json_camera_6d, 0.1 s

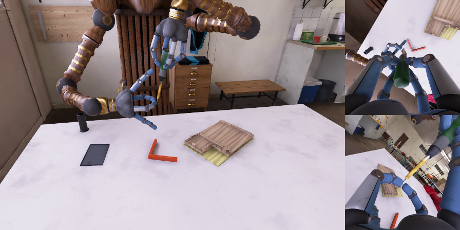R -76 -63 958, 98 -9 17, 19 47 -86, 4, tips 0 -12 162, 143 0 159, 0 12 162, -140 0 162. L -32 -219 882, -25 87 43, 94 12 31, 30, tips 0 25 178, 25 0 178, 0 -24 178, -24 0 178. Base. Camera 629, 1 -88 -48
{"right": {"position": [-0.076, -0.063, 0.958], "rotation": [0.002, -0.879, -0.476, 0.190, 0.468, -0.863], "gripper": 0.004, "thumb": [0.000, -0.012, 0.162], "index": [0.143, 0.000, 0.159], "middle": [0.000, 0.012, 0.162], "ring": [-0.140, 0.000, 0.162]}, "left": {"position": [-0.032, -0.219, 0.882], "rotation": [-0.222, -0.484, 0.846, 0.943, 0.115, 0.314], "gripper": 0.030, "thumb": [0.000, 0.025, 0.178], "index": [0.025, 0.000, 0.178], "middle": [0.000, -0.024, 0.178], "ring": [-0.024, 0.000, 0.178]}, "base": [0.000, 0.000, 0.000]}

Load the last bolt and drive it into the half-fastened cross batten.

{"right": {"position": [-0.097, -0.060, 0.953], "rotation": [0.013, -0.891, -0.455, 0.199, 0.448, -0.872], "gripper": 0.004, "thumb": [0.000, -0.011, 0.162], "index": [0.145, 0.000, 0.157], "middle": [0.000, 0.012, 0.162], "ring": [-0.145, 0.000, 0.158]}, "left": {"position": [-0.033, -0.220, 0.882], "rotation": [-0.222, -0.484, 0.846, 0.942, 0.115, 0.314], "gripper": 0.015, "thumb": [0.003, -0.001, 0.163], "index": [-0.016, -0.001, 0.149], "middle": [0.000, 0.016, 0.149], "ring": [0.010, -0.001, 0.155]}, "base": [0.000, 0.000, 0.000]}
